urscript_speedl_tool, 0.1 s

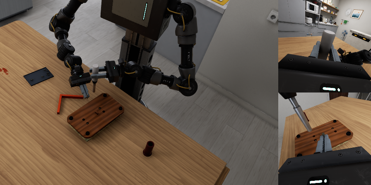R -92 1117 956, 46 37 -80, -86 -4 -51, 3. L -67 947 956, -96 3 -28, -28 0 96, 30. Base. Camera 1250, 13 73 67, 99 -17 0

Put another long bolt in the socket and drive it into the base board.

speedl(in_tool([0.025, -0.019, -0.001, 0.01, 0.01, 0.05]), a=5) # right
rq_move(255) # right
speedl(in_tool([0.000, 0.000, 0.000, 0.00, 0.00, 0.00]), a=5) # left
rq_move(255) # left
set_base([0.000, 0.000, 0.00])
